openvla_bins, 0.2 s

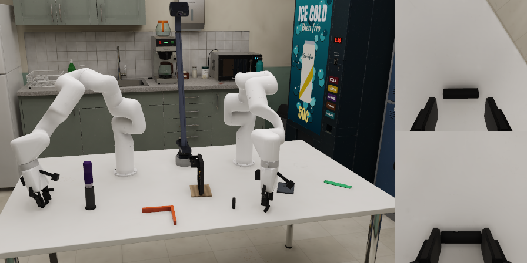R -668 291 1673, 27 93 25, -10 28 -95, 48. L 296 283 1635, 0 96 28, -45 25 -86, 56. Camera 785, 0 -96 -28

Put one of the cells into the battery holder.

129 117 125 128 128 128 122 128 128 128 128 128 128 161
